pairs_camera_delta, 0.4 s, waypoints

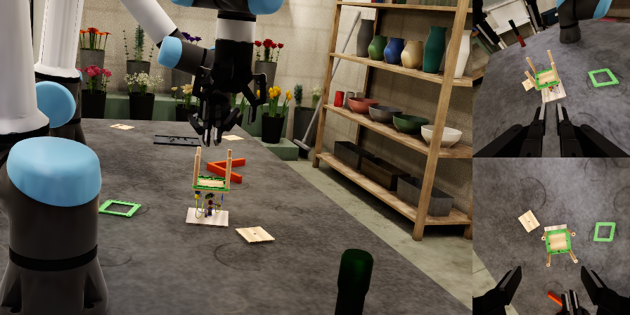R -17 -83 1128, -10 96 25, -99 -13 10, 85. L -55 -49 1288, -5 75 -67, -97 11 19, 15. Camera 439, 10 -96 -26

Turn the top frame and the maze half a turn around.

R: position x=-24 y=+26 z=+40 rotation rx=+1.6 ry=-7.5 rz=-1.8 | L: position x=-13 y=-23 z=+80 rotation rx=+8.5 ry=+24.3 rz=-16.9 grip=-1
